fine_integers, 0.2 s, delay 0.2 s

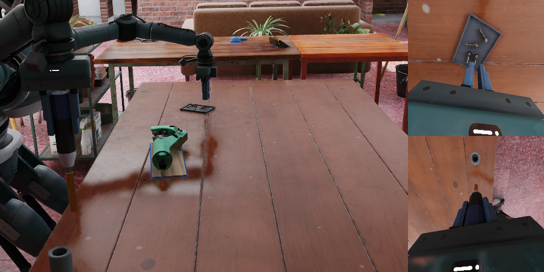R 356 -673 298, 0 0 -100, -99 -17 0, 31. L 577 404 52, 0 0 -100, 20 98 0, 11. Base. Camera 631 -1541 591, -3 94 -34, 100 2 -2
35559,-67310,29842,24033,-20218,40,3142,57730,40391,5210,-3202,-31216,-69,1052,0,0,0

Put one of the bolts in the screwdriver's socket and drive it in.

35536,-67272,29978,24033,-20213,41,0,57930,40427,2139,-3284,-31218,-69,1052,-3,-25,-1
